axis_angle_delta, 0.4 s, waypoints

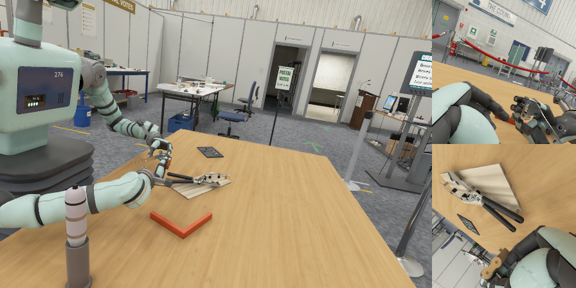R 471 79 133, 3 86 52, -14 51 -85, 1, tips 14 30 104, 13 49 105, 6 38 52. L 426 120 122, 13 -94 -32, -99 -9 -15, 24, tips 12 -14 104, 13 -64 106, 5 -37 62. Base. Camera 746 -626 449, -16 94 -30, 97 21 14

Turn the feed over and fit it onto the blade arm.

right position: 0.2 0.1 0.0; rotation: 0.22 0.14 -0.97 0.5; gripper: 0.0; thumb: 0.1 0.5 -0.2; index: 0.1 -0.6 -0.2; middle: 0.0 0.0 0.0
left position: 0.0 -0.1 0.0; rotation: 0.99 0.00 0.12 0.7; thumb: 0.0 0.0 0.0; index: 0.0 0.0 0.0; middle: 0.0 0.0 0.0
base: 0.0 0.0 0.0
